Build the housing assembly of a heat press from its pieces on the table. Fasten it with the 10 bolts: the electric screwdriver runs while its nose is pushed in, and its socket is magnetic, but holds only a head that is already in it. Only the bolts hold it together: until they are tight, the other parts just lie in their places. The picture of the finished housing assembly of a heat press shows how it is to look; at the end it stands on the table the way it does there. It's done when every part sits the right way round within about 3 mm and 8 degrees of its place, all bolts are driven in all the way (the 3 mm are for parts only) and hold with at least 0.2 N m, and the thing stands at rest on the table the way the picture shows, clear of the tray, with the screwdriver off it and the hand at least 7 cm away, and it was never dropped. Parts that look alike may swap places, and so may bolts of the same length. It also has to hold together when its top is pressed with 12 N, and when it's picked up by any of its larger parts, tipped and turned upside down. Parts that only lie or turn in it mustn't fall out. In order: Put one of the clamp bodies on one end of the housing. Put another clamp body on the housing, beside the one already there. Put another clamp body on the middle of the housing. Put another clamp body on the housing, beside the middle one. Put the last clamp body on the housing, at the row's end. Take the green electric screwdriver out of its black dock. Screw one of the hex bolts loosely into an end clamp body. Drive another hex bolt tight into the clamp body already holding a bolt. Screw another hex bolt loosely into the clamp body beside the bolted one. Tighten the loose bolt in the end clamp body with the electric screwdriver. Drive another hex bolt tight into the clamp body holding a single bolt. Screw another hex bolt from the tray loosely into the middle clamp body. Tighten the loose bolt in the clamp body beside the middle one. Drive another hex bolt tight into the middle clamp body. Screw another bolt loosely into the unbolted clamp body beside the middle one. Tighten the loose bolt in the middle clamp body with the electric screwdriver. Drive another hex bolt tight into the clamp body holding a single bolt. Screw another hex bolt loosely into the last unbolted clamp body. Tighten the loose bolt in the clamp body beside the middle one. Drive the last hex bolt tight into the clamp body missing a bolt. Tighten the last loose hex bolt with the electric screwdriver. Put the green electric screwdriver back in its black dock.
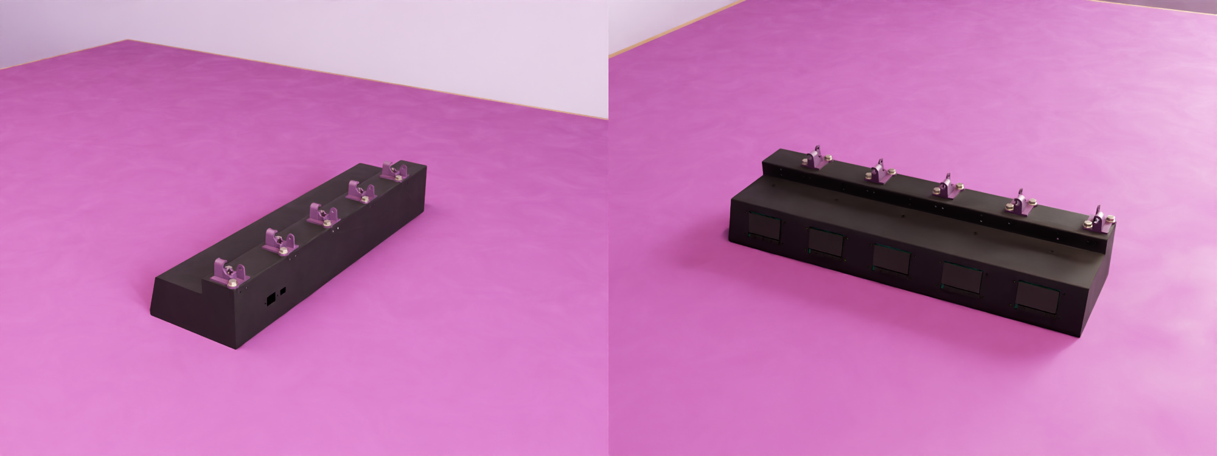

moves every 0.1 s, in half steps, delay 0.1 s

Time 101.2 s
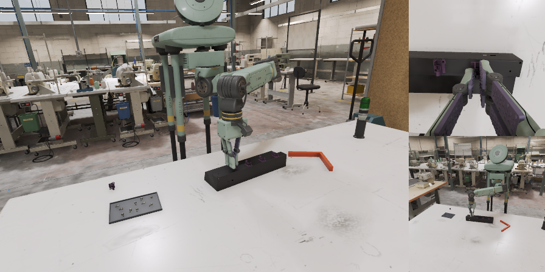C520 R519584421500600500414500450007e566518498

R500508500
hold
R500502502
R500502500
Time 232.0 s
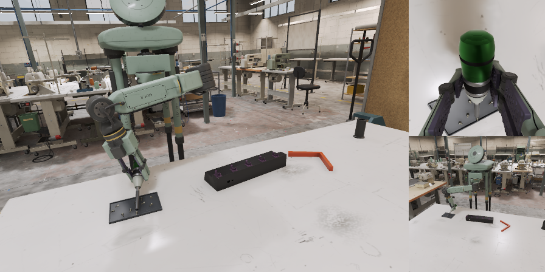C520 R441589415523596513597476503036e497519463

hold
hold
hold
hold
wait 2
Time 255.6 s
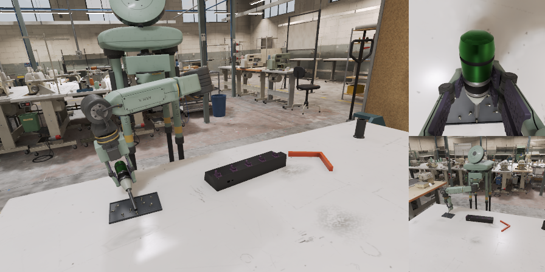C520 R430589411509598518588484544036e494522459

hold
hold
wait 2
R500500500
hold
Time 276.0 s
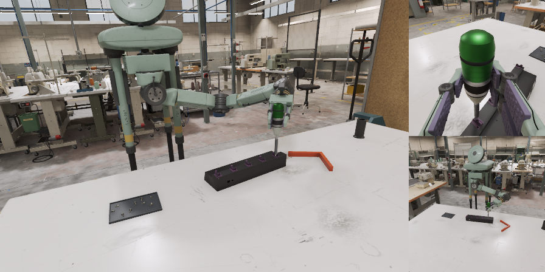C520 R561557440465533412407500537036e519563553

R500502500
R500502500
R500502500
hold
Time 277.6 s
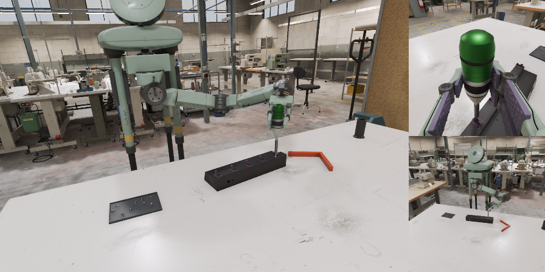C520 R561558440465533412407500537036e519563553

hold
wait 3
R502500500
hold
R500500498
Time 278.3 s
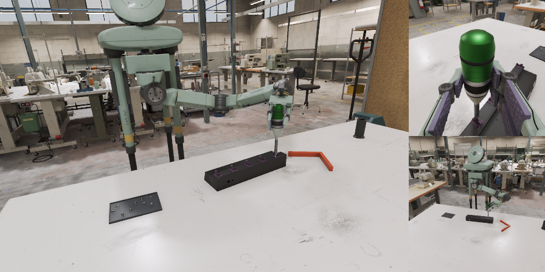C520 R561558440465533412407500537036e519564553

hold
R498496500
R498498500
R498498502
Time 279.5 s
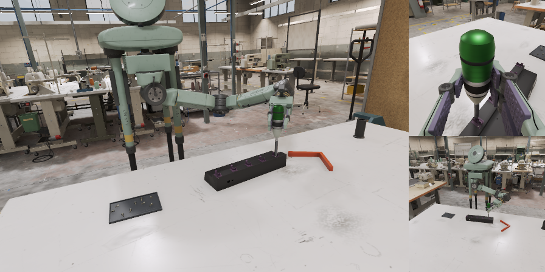C520 R561559440465533412407500537036e519564553

R498500496
R498500498
R498500500
hold
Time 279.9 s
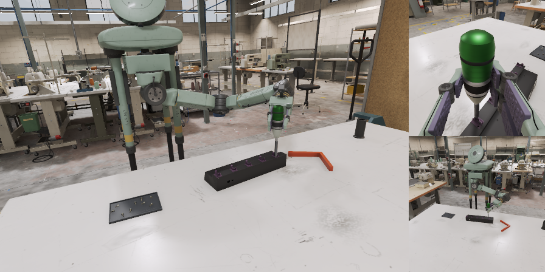C520 R561559440465533412407500537036e519564553

R500500502
hold
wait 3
Re494544470
hold
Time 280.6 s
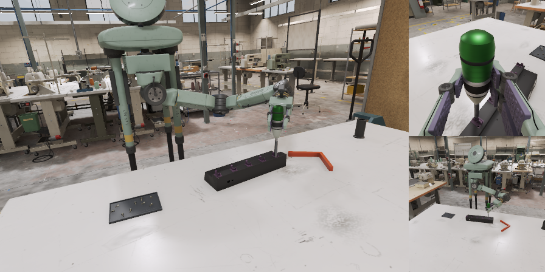C520 R561559440465533412407500537036e519564553

R502500502
R502500502
hold
hold
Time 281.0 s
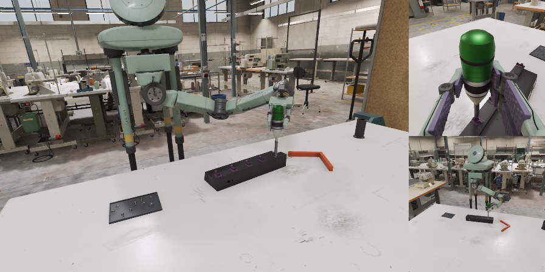C520 R561559440465533412407499537036e518570549

R500498500
hold
R498500500
hold
hold
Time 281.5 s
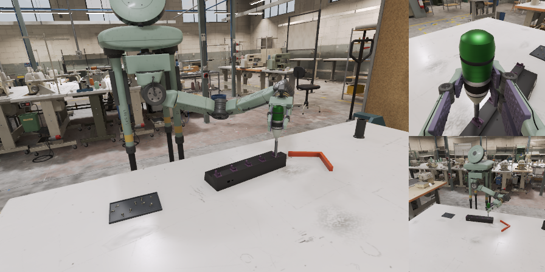C520 R561559440465533412407500537036e518570550

R500498502
R500500502
R502500502
hold
R502498500
hold
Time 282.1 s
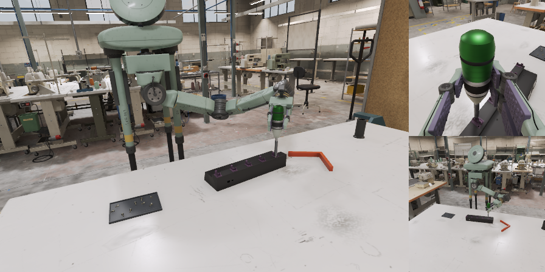C520 R561559440465532412407499537036e518570550

R502498500
R500500498
R498500498
R498498500
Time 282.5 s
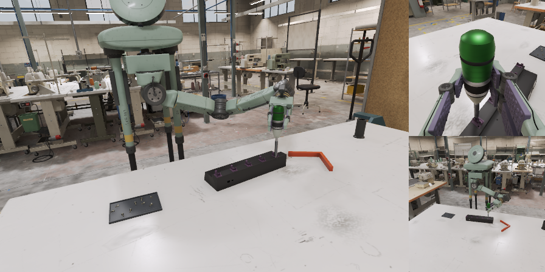C520 R561559440465533413407499537036e518570549

R498498502
hold
R499500504
R501500504
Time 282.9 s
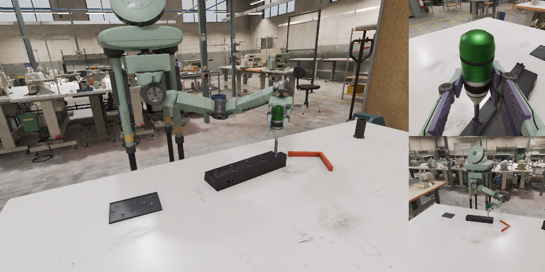C520 R561559440465533412407500537036e518570550

hold
R502498500
hold
hold
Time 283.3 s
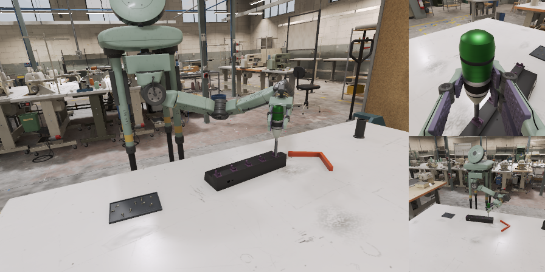C520 R561559440465533412407500537036e518570550

R500500500
hold
hold
Re495526478
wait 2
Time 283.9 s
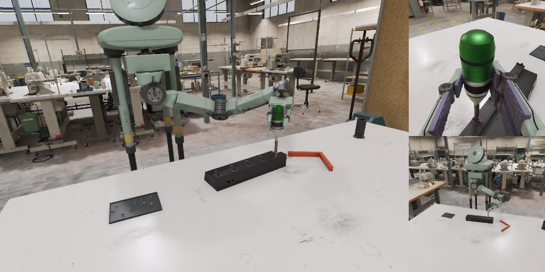C520 R561559440465533412407500537036e518572548

hold
R500502500
R500504500
R500506500
hold
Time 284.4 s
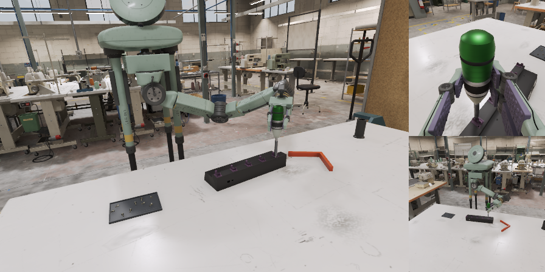C520 R561559440465533412407500537036e517573547

R502508500
hold
hold
R500506498
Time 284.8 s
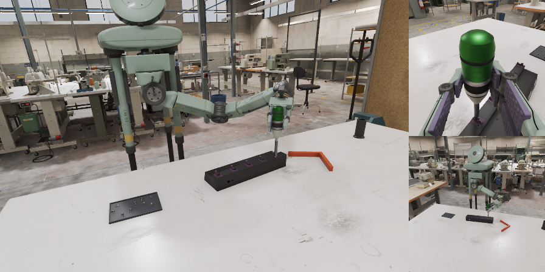C520 R561560440465532412407499537036e517574547

R500508498
hold
hold
hold
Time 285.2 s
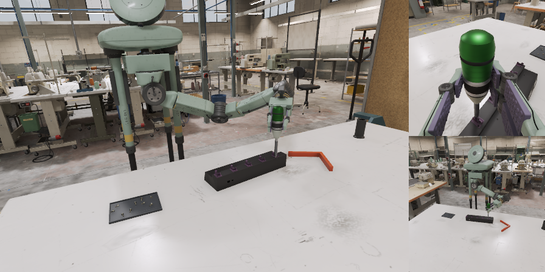C520 R561560440465533412407500537036e517574547

hold
hold
hold
hold
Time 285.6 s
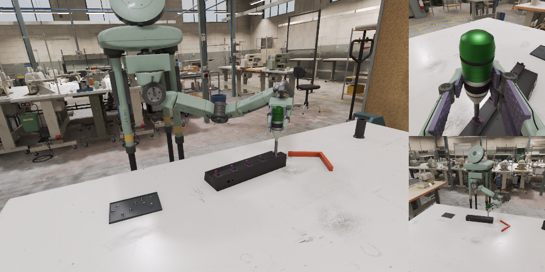C520 R561560440465533412407500537036e517574547

hold
hold
R500500498
R500496498
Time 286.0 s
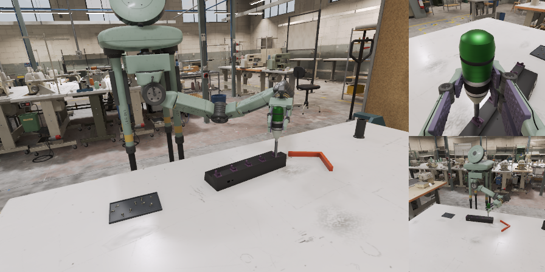C520 R561560440465533412407499537036e517574547

hold
R500498500
hold
hold
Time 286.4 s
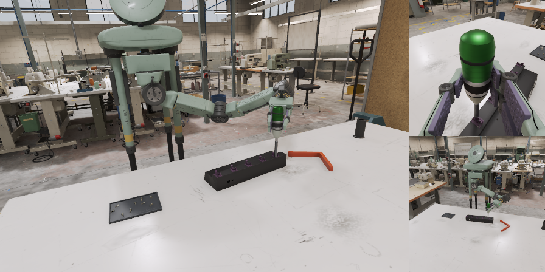C520 R561560440465533413407499537036e518573547

hold
hold
hold
hold
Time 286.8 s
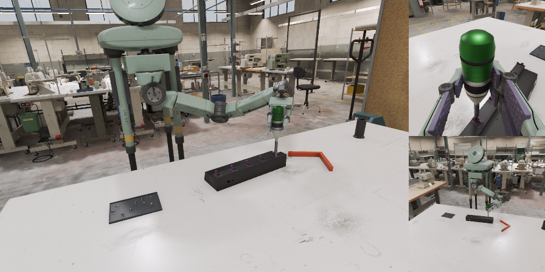C520 R561560440465533413407499537036e518573547

hold
hold
hold
hold
hold
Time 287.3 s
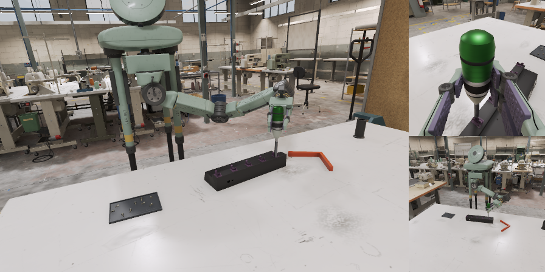C520 R561560440465533413407499537036e518573547

hold
hold
hold
hold
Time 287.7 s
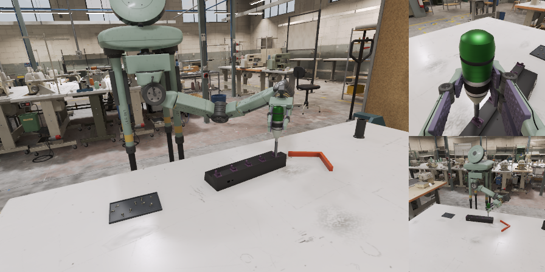C520 R561560440465533413407499537036e518573547

hold
hold
hold
hold
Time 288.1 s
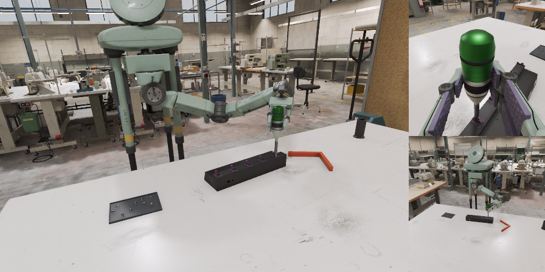C520 R561560440465533413407499537036e518573547

hold
hold
hold
hold
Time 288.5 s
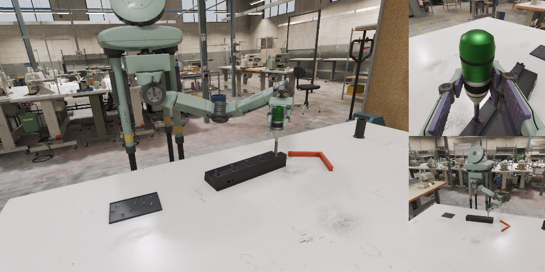C520 R561560440465533413407499537036e518573547

hold
hold
hold
hold
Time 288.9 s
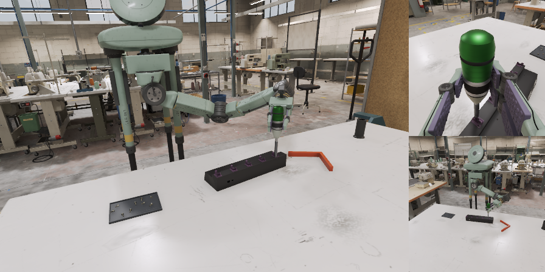C520 R561560440465533413407499537036e518573547

hold
hold
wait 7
R500500502
R498500496503500496500
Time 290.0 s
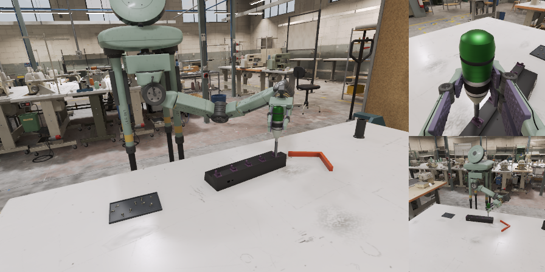C520 R561560440465533413407499537036e518573547

R493500489511500491500
R486502482516500486500
R483502480520500483500
R483504480520500481500
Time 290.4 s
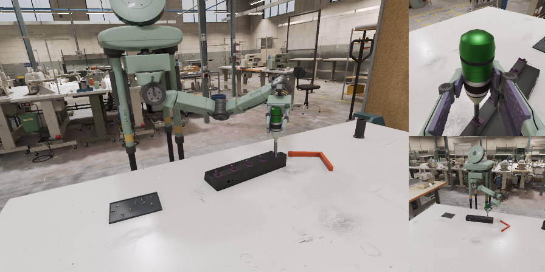C520 R559560437468544416407503537036e519570547

R485504480520500481500
R485504480520500481500
R485504480518500484500
R488502481516500486500
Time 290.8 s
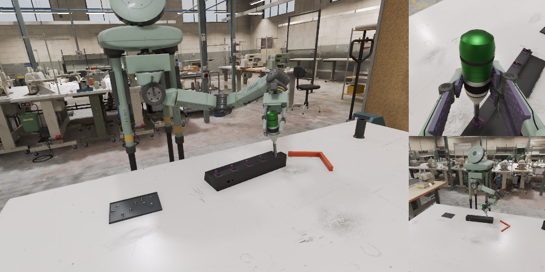C520 R555561432474560424408509538036e521562546

R490498487511500489500
R491490493505500493500
R491486493503502496500
R498482500496500502500
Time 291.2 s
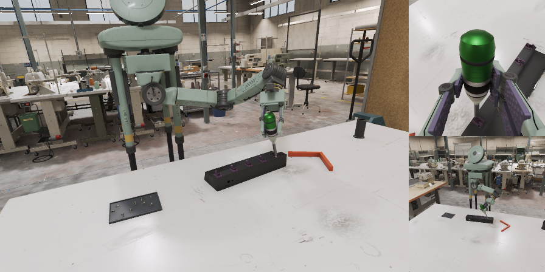C520 R553561430479567429409512539036e523557544

R510476513482500514500
R519474526473500524500
R520478530471500524500
R516484528471500524500
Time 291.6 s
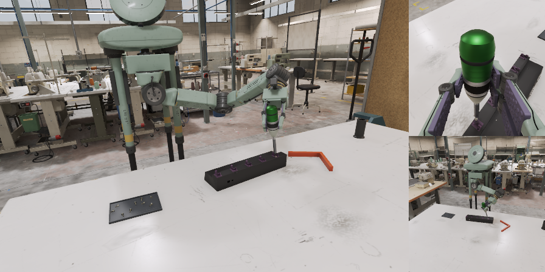C520 R555556433472554421408507538036e522561545

R513492527471500524500
R513496521478500519500
R505498509489500509500
hold
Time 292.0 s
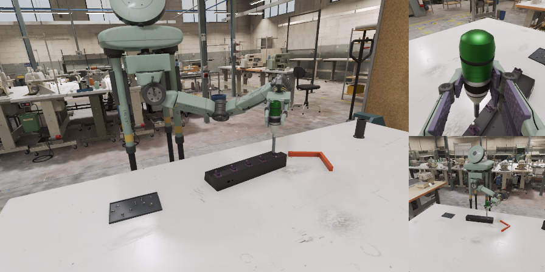C520 R558554438465534413407500537036e518571547

hold
hold
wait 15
R496496501
R480486499501502496500
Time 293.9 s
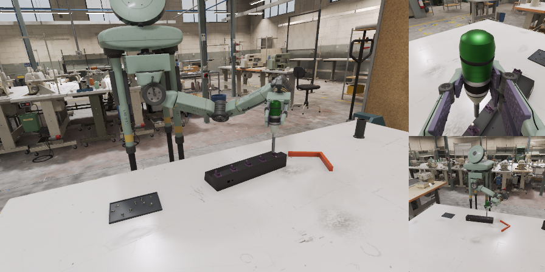C520 R558554438465533412407499537036e518572547

R459480497502504486500
R437486494505512463500
R421496494509520442500
R410502493512524436500
